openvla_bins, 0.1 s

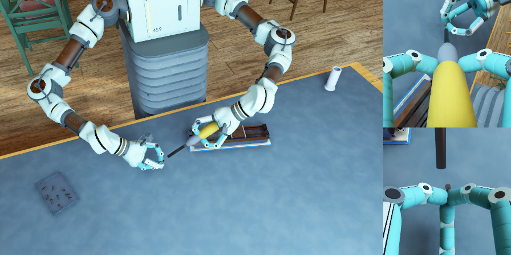R -107 126 1174, 76 38 52, -22 92 -33, 0, tips 0 -8 133, 6 4 133, -8 5 130. L 26 30 1102, -76 49 42, -64 -47 -61, 24, tips 0 23 132, 17 -9 132, -16 -8 132. Base. Camera 986, 0 -68 -73

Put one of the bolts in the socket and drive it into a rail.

128 128 128 128 128 128 0 128 128 128 128 128 128 128 128 128 128 128 128 128 128 128 17 128 128 128 128 128 128 128 128 128 128 128 128
